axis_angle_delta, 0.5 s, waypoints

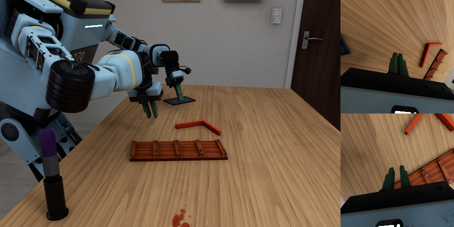R 399 -112 93, 18 31 -93, 98 -14 14, 15. L 474 222 62, 33 -41 -85, 31 -80 50, 2. Base. Camera 581 -1079 431, -11 94 -32, 99 12 1

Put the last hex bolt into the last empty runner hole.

right position: 4.1 7.8 2.8; rotation: 0.54 -0.84 0.00 10.3
left position: 0.8 -12.2 1.4; rotation: -0.57 0.61 0.55 40.1; gripper: 0.0
base: 0.0 0.0 0.0
